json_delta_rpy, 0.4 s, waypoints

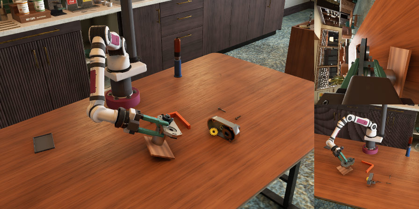R 462 -111 111, 47 78 -41, -14 -39 -91, 36. Camera 1208 -676 737, -70 52 -49, 61 79 -5

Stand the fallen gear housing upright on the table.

{"arm": {"position": {"x": -8.1, "y": -20.0, "z": -3.9}, "rotation": {"roll": 10.1, "pitch": -3.0, "yaw": -0.6}, "grip": 0.01}}
